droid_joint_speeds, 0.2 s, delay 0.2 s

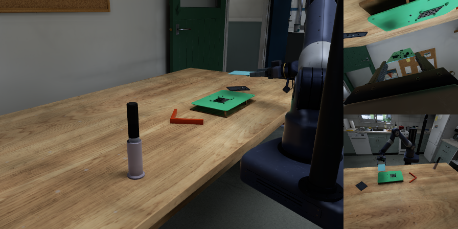R joints 56 57 76 93 71 46, 556 -361 153, 94 30 -19, -31 95 -3, 79. Torso joints 430. Base. Camera -328 726 417, 78 -54 -33, -57 -82 -1

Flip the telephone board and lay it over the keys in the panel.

[-0.02, -0.07, -0.04, -0.14, -0.06, -1.29, 0.34, 0.000, 0.000, 0.000, 0.00]
